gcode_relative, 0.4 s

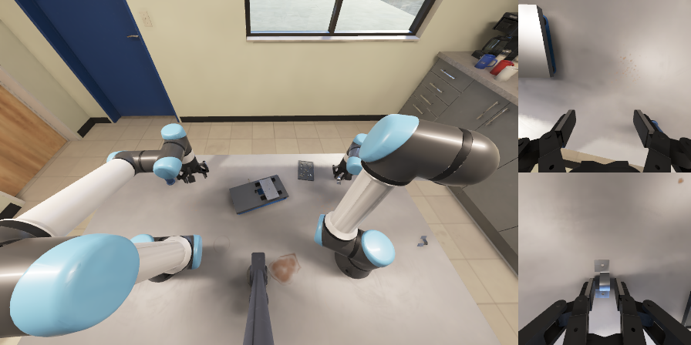R 496 -483 793, 0 1 -100, 23 97 1, 29. L 399 299 930, -1 1 -100, -33 94 1, 80. Camera -86 -1 1616, 60 -1 -80, -1 -100 0

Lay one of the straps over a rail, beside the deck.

T1 G91 G1 X-0.1 Y-0.1 Z0.0 A0.0 B0.0 C0.5 S0.0
T2 G91 G1 X0.0 Y-0.1 Z0.0
